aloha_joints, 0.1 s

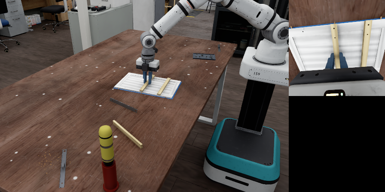R joints 57 57 75 0 49 118, 419 -551 23, 0 0 -100, -9 100 0, 16. Torso joints 463. Base. Camera 1450 -61 603, -77 -38 -51, -44 90 0
[0.991, 0.988, 1.305, -0.008, 0.854, 2.067, 0.14, 0.463, 0.000, 0.000, 0.000]

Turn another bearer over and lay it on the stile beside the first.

[0.991, 0.991, 1.306, -0.008, 0.850, 2.067, 0.00, 0.463, 0.000, 0.000, 0.000]
